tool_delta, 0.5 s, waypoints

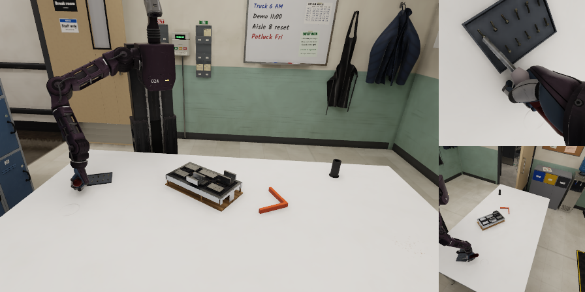R -623 656 968, -59 67 -44, 64 73 24, 0, tips 30 52 88, 16 29 63, 4 30 64, -7 25 62, -17 24 61. Base. Camera 671, 1 41 91, 100 -2 0

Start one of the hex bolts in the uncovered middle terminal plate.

R507499501499501502500t498511493i501510478m500506478r500509476l497510476 B500500500
